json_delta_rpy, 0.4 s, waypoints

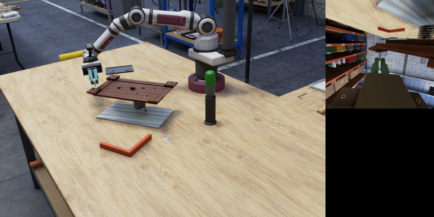R 523 -46 154, 32 94 -12, -95 32 5, 6. Camera 957 1205 667, -45 -77 -45, -84 53 -6

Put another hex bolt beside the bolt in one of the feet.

{"arm": {"position": {"x": 1.1, "y": 1.7, "z": -6.0}, "grip": 0.00}}
